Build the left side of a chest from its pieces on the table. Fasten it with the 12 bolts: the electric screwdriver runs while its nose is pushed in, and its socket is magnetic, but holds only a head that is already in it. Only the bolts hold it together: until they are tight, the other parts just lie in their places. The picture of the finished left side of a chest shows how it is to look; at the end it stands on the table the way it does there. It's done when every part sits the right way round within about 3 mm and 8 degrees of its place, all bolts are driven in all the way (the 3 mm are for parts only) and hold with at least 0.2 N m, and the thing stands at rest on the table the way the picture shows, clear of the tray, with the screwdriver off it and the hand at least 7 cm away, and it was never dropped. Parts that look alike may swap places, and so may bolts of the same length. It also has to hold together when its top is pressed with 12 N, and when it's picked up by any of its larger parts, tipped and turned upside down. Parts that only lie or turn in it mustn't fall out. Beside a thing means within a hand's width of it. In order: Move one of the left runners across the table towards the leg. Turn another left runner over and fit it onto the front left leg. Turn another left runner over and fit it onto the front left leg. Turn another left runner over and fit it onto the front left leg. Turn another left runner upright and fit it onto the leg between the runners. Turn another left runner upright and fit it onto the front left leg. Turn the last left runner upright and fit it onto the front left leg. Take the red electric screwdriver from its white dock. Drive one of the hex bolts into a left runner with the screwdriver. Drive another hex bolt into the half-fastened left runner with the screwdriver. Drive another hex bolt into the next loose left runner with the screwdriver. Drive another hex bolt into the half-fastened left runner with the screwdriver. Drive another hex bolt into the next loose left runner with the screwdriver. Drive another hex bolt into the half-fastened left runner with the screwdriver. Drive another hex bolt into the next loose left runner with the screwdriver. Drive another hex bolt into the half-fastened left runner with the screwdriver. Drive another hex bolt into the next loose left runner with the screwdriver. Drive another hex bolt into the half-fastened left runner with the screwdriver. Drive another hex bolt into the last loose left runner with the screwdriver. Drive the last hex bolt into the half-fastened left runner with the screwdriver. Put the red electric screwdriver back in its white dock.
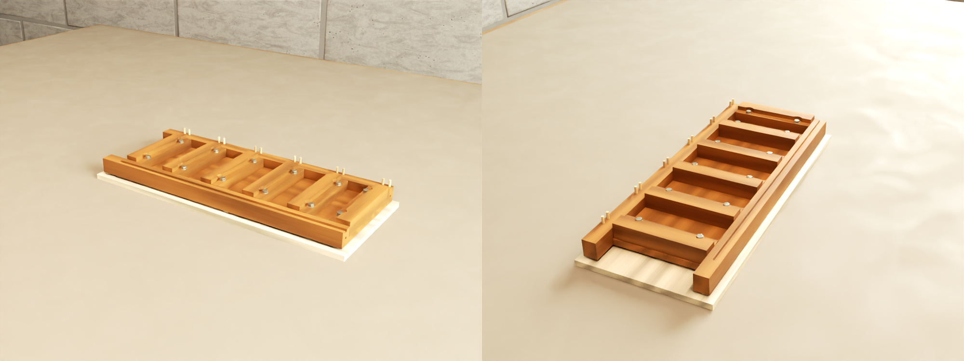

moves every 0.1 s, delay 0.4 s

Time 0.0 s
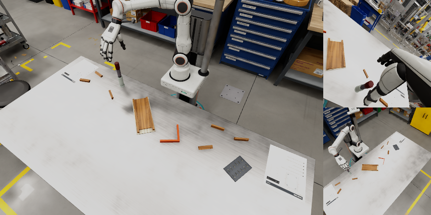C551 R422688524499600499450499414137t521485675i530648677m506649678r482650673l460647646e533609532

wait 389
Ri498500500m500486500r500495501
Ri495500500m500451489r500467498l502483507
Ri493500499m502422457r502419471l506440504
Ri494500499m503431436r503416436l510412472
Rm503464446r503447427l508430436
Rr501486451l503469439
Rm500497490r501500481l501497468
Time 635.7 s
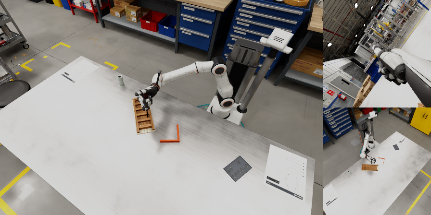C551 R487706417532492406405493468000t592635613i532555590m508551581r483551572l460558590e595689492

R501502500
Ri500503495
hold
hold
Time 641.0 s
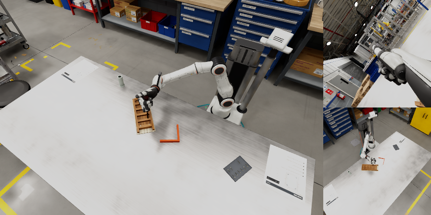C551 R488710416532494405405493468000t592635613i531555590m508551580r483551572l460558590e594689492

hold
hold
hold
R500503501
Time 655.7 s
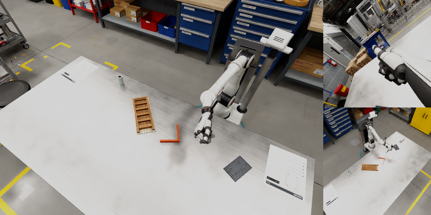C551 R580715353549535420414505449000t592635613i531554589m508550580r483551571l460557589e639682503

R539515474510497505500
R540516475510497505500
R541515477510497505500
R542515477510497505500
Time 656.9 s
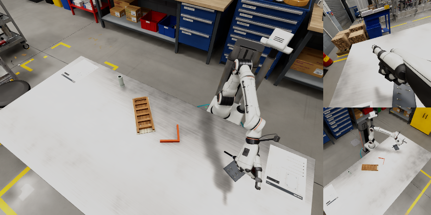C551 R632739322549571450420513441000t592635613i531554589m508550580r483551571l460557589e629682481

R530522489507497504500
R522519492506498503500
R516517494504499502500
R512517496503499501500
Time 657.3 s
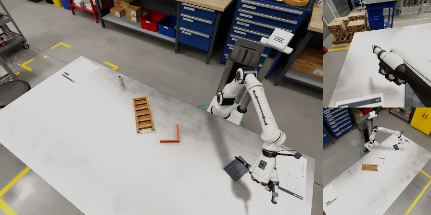C551 R650750314546581464422518440000t592635613i531554589m508550580r483551571l460557589e632686465

R509517498502499501500
R505513499501499501500
R502509501
R500505502
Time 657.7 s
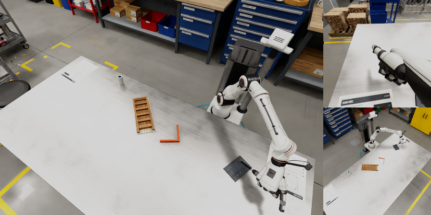C551 R659760310544585472423520439000t592635613i531554589m508550580r483552571l460557589e636690455

R499502501
R499499501
R499498501501500501500
hold
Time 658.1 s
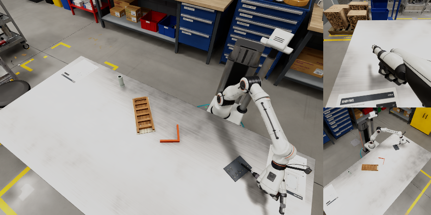C551 R661766309544585473424520438000t592635613i531554589m508550580r483552571l460557589e637692452

hold
hold
hold
hold
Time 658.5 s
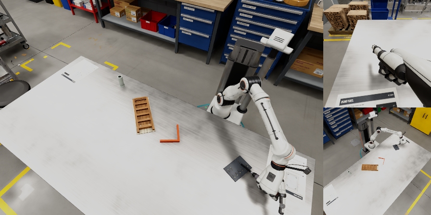C551 R661766309544586473424520438000t592635613i531554589m508550580r483552571l460557589e637692452

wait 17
R499498503
R499499504
R498499504
R498499504
R498498505
R498498505
R498499504
R498499503
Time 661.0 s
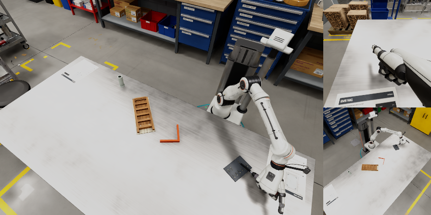C551 R661767310544586473424520438000t592635613i531554589m508550580r483552571l460557589e637691452

R498499502
R498499502
R499499503
R499499503
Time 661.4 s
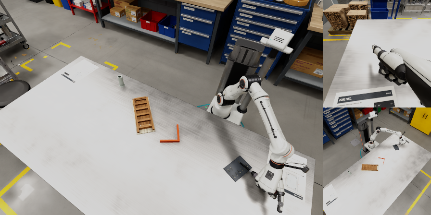C551 R660767311544586473424520438000t592635613i531554589m508550580r483552571l460557589e637691454

R499498503
R498498504
R498498504
R498498503
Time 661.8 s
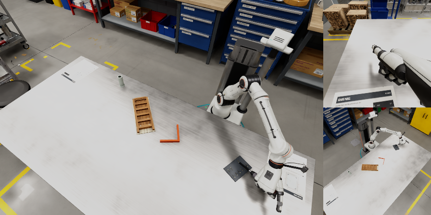C551 R660768312544586473424520438000t592635613i531554589m508550580r483552571l460557589e636691454

R498498503
R498498504
hold
hold
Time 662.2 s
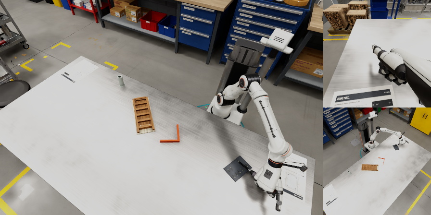C551 R659768313544586473424520438000t592635613i531554589m508550580r483552571l460557589e636690455

R499499502
hold
R499497502
R500496502
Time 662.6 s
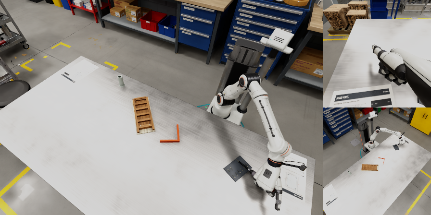C551 R659768314544585473424520438000t592635613i531554589m508550580r483552571l460557589e636690456

R500496502
R499496502
hold
R499497502
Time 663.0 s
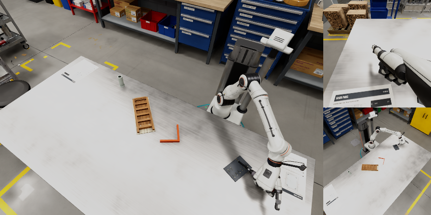C551 R659768314544586473424520438000t592635613i531554589m508550580r483552571l460557589e636690456

R500497501
R500497500
R501497498
R502497497
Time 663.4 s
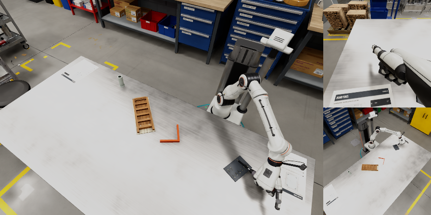C551 R659767314544586473424520438000t592635613i531554589m508550580r483552571l460557589e636689456

R502497497
R501498497
hold
hold
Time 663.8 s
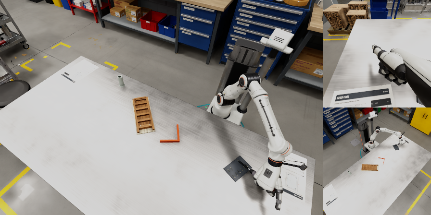C551 R659767314544586473424520438000t592635613i531554589m508550580r483552571l460557589e636690456

hold
hold
hold
hold
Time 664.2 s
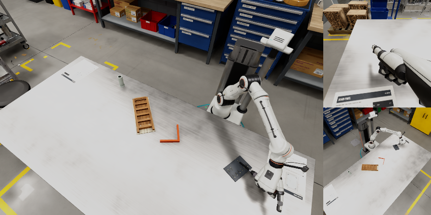C551 R660767312544586473424520438000t592635613i531554589m508550580r483552571l460557589e636690454

hold
hold
hold
hold
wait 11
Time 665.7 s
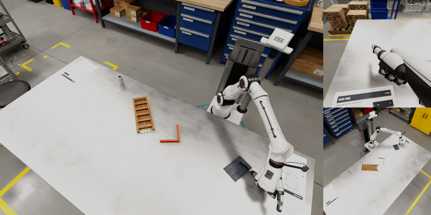C551 R660767312544586473424520438000t592635613i531554589m508550580r483552571l460557589e636690454

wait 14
R499496501
R498488502
R496480503
R490473505499501501500
R484472507498501500500
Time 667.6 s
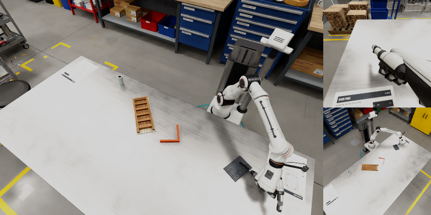C551 R660766312544586473424520438000t592635613i531554589m508550580r483552571l460557589e636690454

R476473511496501499500
R468476514495502499500
R461477518494502499500
R456478520494502499500
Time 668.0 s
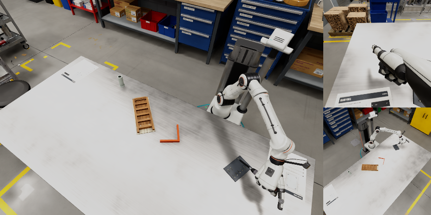C551 R657758313544585471423519439000t592635613i531554589m508550580r483552571l460557589e636689457

R453477521493503498500
R454479520493503498500
R455481520494503499500
R455483520494503499500
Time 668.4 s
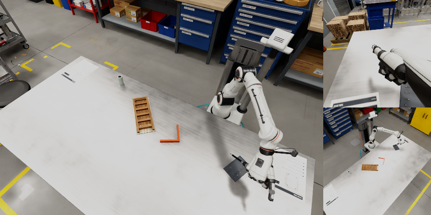C551 R642748319546581462422516439000t592635613i531554589m508550580r483552571l460557589e632685468

R454484521493503499500
R454484522493503499500
R454484523494503498500
R454484523494503498500
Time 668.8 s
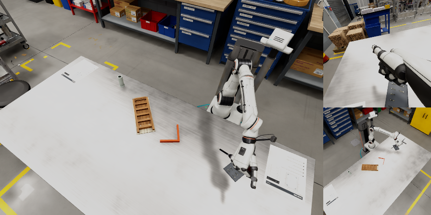C551 R622739327547574451420512441000t592635613i531554589m508550580r483552571l460557589e629682482

R454485523493503499500
R455486524493503499500
R456486524494503499500
R458486523494503498500
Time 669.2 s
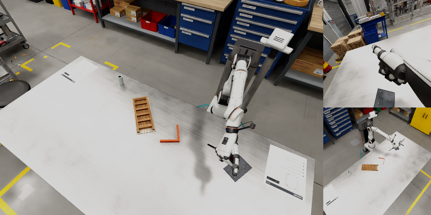C551 R602732336547565441418508443000t592635613i531554589m508550580r483552571l460557589e630681492

R457486524494503498500
R456486525493503499500
R456486525493502499500
R457487525494502498500
